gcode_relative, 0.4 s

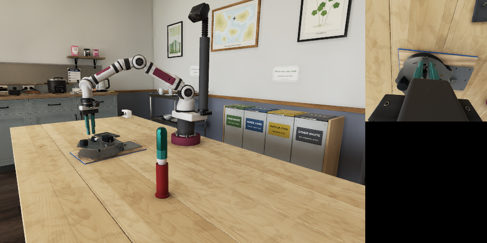R 480 -180 93, -2 1 -100, -99 -10 2, 14. Camera 809 1027 377, -60 -78 -19, -80 61 1

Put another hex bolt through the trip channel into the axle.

G91 G1 X-37.7 Y-66.9 Z3.1 A-0.7 B-0.3 C6.9 S12.4
